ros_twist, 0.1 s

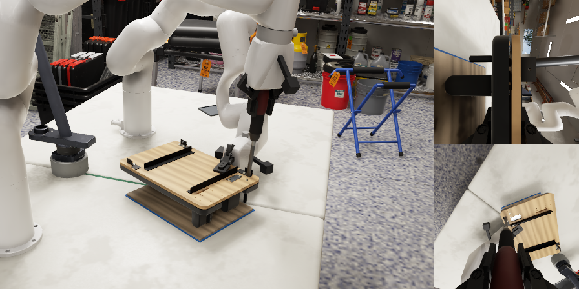R 532 -46 286, -9 6 -99, -76 -65 3, 33. L 447 -20 83, -14 -99 -2, -1 -2 100, 24. Camera 670 -1010 610, -22 89 -40, 96 26 5

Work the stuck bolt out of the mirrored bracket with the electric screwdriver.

right_twist: {linear: {x: 0.011, y: 0.006, z: 0.002}, angular: {x: 0.06, y: 0.03, z: 0.75}}
right_gripper: {position: 0.001}
left_twist: {linear: {x: 0.000, y: 0.000, z: 0.000}, angular: {x: 0.00, y: 0.00, z: 0.00}}
left_gripper: {position: 0.000}
